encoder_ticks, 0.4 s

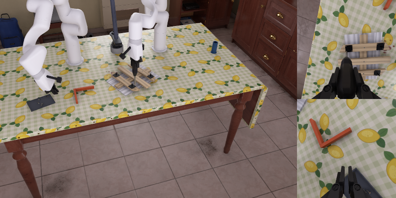R joints -26 18 -5 118 24 60 -106, 482 -498 848, -3 39 -92, 87 -44 -22, 8. L joints 31 17 6 98 -1 63 -32, 511 -2 970, 1 -2 -100, -93 -36 0, 31. Camera 1942 -414 1961, -72 25 -65, 31 95 3
1756,2255,1996,3389,2316,2732,844,8,2403,2243,2111,3166,2036,2770,1686,31

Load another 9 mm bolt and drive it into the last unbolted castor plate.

1724,2277,2004,3361,2272,2717,643,9,2403,2243,2111,3165,2036,2772,1686,0
